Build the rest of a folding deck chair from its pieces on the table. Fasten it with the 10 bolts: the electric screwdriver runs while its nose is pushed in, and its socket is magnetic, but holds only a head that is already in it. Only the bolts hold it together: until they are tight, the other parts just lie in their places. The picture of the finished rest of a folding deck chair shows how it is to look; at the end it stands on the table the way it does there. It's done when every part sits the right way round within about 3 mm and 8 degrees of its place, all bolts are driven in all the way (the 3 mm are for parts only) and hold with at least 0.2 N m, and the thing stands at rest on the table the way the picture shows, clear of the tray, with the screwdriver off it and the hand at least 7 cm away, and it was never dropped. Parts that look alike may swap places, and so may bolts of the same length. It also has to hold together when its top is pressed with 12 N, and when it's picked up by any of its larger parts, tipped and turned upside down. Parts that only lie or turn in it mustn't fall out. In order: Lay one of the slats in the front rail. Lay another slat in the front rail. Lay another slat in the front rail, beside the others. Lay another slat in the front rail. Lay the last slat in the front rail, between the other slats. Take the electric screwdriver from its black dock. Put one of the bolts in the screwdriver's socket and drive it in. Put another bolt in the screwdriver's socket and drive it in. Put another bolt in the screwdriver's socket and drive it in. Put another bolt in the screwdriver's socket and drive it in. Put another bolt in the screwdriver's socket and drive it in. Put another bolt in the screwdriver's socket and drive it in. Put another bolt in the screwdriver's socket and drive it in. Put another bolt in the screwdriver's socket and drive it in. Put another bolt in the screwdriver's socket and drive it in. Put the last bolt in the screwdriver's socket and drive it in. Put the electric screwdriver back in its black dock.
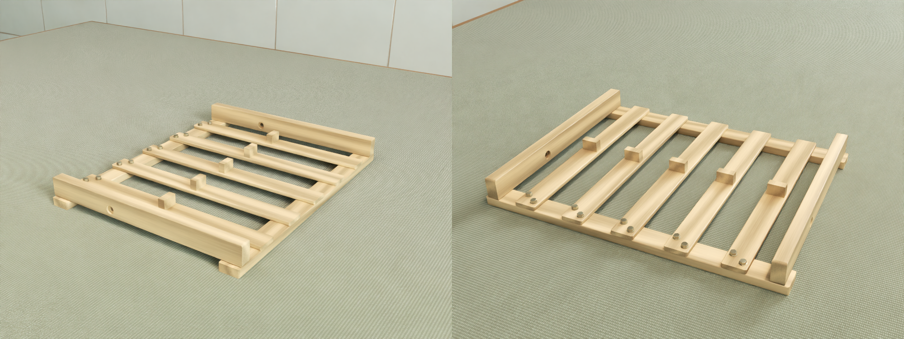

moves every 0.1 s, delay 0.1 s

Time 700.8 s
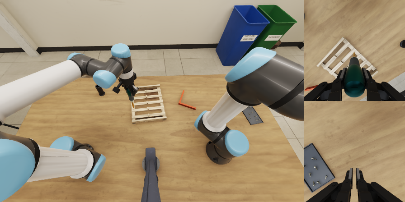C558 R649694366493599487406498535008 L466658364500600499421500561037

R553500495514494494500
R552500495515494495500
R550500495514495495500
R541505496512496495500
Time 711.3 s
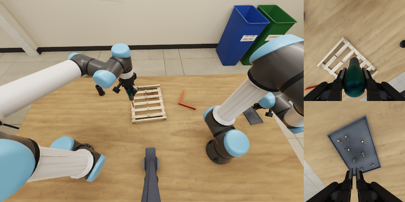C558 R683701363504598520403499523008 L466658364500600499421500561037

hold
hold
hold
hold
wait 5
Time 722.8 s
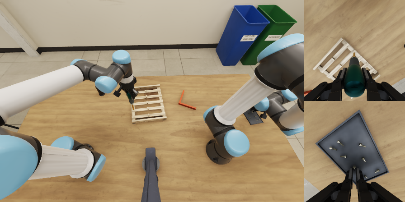C558 R683708362507598519407499537008 L465666364499600499421500561037

hold
hold
L500503500
hold
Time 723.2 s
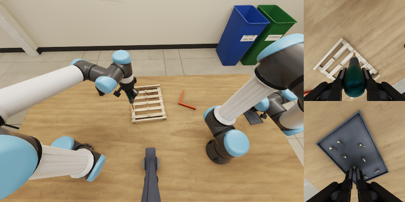C558 R683708362507598519407499537008 L465666364499600499421500561037

R500500500500500500493 L500503500
hold
L500503500
hold
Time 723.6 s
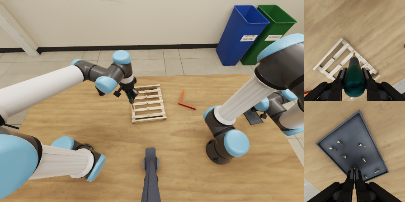C558 R683708362507598519407499537002 L465666364499600499421500561037

L500504500
hold
hold
hold
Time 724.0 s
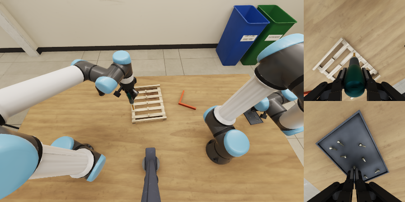C558 R683708362507598519407499537002 L465666364499600499421500561037

hold
hold
hold
L500504499
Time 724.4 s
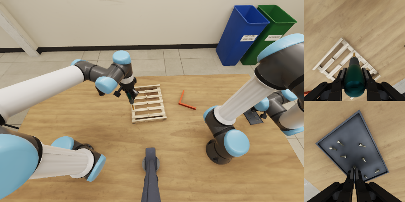C558 R683708362507598519407499537002 L465666364499600499421500561037

hold
L500503500
hold
R500495500
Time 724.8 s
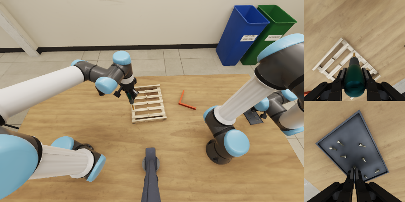C558 R683708362507598519407499537002 L465667364499600499421500561037

R499486500 L500504500
R498477501
R497472501499500500500
R486475502496501502500
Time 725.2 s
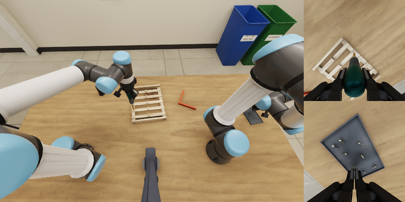C558 R682702362507598519407499537002 L465667364499600499421500561037

R468482504491503504500
R455492505488504505500
R449498504487504506500
R448501503486503507500 L500504499
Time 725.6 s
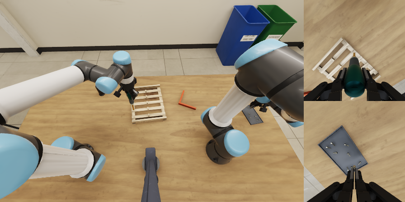C558 R670694364504600508408500540002 L465667364499600499421500561037

R446499504486503507500
R446497505487504507500
R446497506486504508500
R448498506486504508500 L500504500
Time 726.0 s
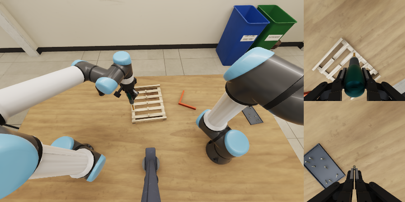C558 R645694366494599486411501546002 L465667364499600499421500561037

R447499506487504509500
R447499506487504509500
R447500506487504509500
R446501505487505509500
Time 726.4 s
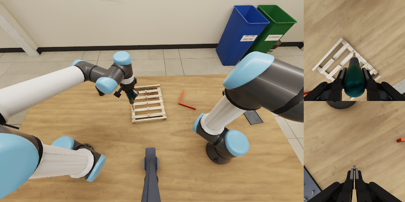C558 R625693368484594470413501550002 L465667364499600499421500561037

R445502504487505509500
R447502504488505509500 L499504500
R447501505488504510500
R446500506488504510500
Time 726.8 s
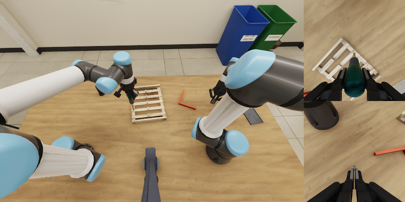C558 R602693370472585455416502555002 L465667364499600499421500561037

R445500506488505510500
R446500506488505510500
R447500506488505510500
R450501507488505510500
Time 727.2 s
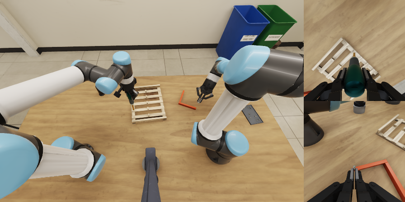C558 R579693372459571443419502559002 L465667364500600499421500561037

R449501508488505511500 L500504499
R449501507489505511500
R449500505490505510500
R452502504490505509500
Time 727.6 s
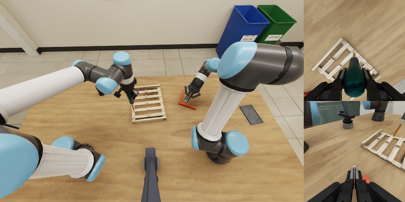C558 R557693375447554435423501563002 L465667364499600499421500561037

R463506502492504508500
R474511501494503506500
R487513500497502504500
R495511501
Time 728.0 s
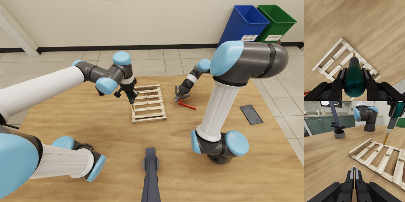C558 R541695376439540431425501567002 L465667364499600499421500561037

hold
hold
hold
hold
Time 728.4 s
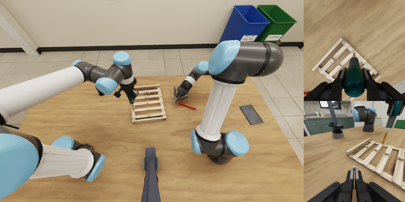C558 R540697376438539432426501567002 L465667364499600499421500561037

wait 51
L500502501499500500500
L501500503498500500500
L502499507496500501500
L503500511493500501500
